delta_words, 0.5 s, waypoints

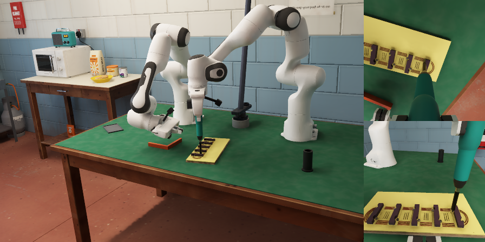R -51 620 1777, 93 24 -30, -31 0 -95, 3. L 45 518 1667, -1 100 0, -7 0 -100, 34. Camera 729, -2 30 95, 100 7 0

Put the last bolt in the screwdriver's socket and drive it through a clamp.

R right 0 open 3 L up 2 away 1 close 33
